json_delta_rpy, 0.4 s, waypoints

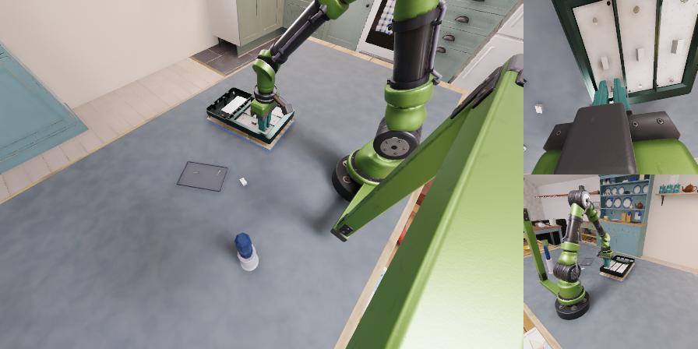R 364 58 65, 7 -5 -100, 13 -99 6, 13. Camera 27 448 533, 36 -41 -84, -75 -67 0

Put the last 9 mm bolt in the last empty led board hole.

{"arm": {"position": {"x": -1.3, "y": -0.9, "z": 1.1}, "rotation": {"roll": 4.9, "pitch": -10.7, "yaw": -2.7}, "grip": 0.15}}
